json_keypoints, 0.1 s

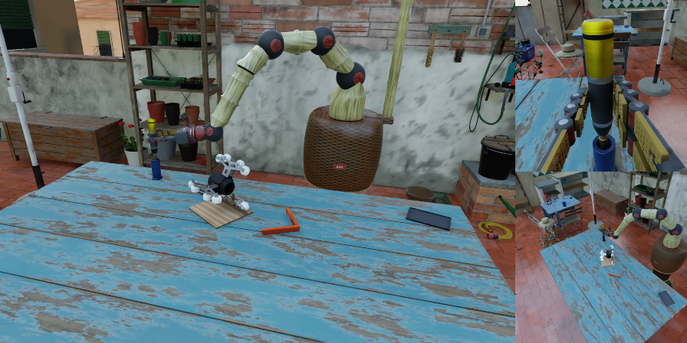R 409 -796 193, 2 -98 -20, -100 -3 1, 30. Base. Camera 1643 -17 664, -89 -22 -41, -25 97 2
{"arm": {"points": [405.8, -677.8, 215.9, 433.6, -794.9, 192.3, 383.6, -796.1, 192.7]}, "base": [0.0, 0.0, 0.000]}

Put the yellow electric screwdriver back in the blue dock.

{"arm": {"points": [405.5, -678.1, 196.4, 418.4, -795.6, 172.9, 398.2, -796.1, 173.1]}, "base": [0.0, 0.1, 0.000]}
